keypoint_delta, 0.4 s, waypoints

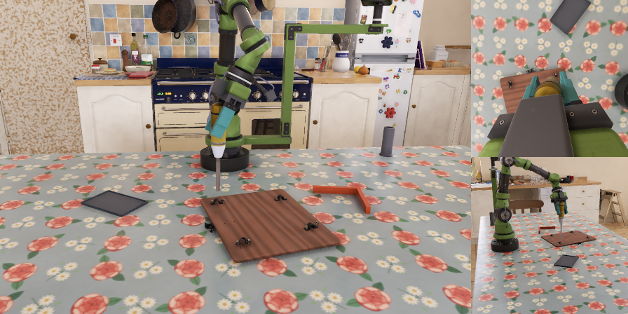R -49 221 901, -43 89 -14, -31 0 95, 41. Camera 433, 0 31 95, 100 -1 0

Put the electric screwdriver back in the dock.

R507459499504502507505502485
